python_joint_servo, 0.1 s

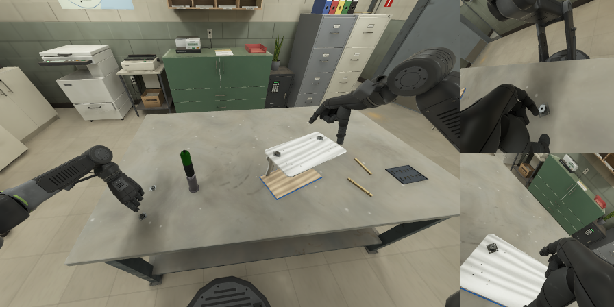R joints 79 72 -48 106 83 -83 16, 472 -361 1091, 1 0 -100, 97 26 1, 71, tips 15 -12 123, 15 105 124, 6 43 74, -10 40 66, -21 39 60. L joints 71 51 -81 68 111 -93 -120, 445 332 803, 4 2 -100, 69 72 4, 20, tips 16 -22 119, 16 -70 119, 6 -44 72, -10 -40 64, -21 -40 57. Torso joints 277. Base. Head -7 40. Camera 102 -10 1372, 72 -9 -69, -12 -99 1
right.servo_j([1.381, 1.257, -0.843, 1.846, 1.447, -1.446, 0.280])
right.gripper.move(0.071)
right.move_thumb(0.015, -0.012, 0.123)
right.move_index(0.015, 0.105, 0.124)
right.move_middle(0.006, 0.043, 0.074)
right.move_ring(-0.010, 0.040, 0.066)
right.move_little(-0.021, 0.039, 0.060)
left.servo_j([1.236, 0.882, -1.417, 1.186, 1.942, -1.616, -2.088])
left.gripper.move(0.020)
left.move_thumb(0.016, -0.022, 0.119)
left.move_index(0.016, -0.070, 0.119)
left.move_middle(0.006, -0.044, 0.072)
left.move_ring(-0.010, -0.040, 0.064)
left.move_little(-0.021, -0.040, 0.057)
torso.move(0.277)
base.move(0.000, 0.000, 0.000)
head.move(-0.118, 0.705)

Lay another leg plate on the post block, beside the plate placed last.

right.move_index(0.016, 0.106, 0.124)
right.move_middle(0.006, 0.044, 0.075)
left.servo_j([1.212, 0.919, -1.395, 1.233, 1.980, -1.564, -1.971])
left.gripper.move(0.000)
left.move_thumb(0.018, -0.036, 0.114)
left.move_index(0.018, -0.058, 0.114)
left.move_middle(0.006, -0.044, 0.069)
left.move_ring(-0.010, -0.040, 0.061)
left.move_little(-0.021, -0.040, 0.056)
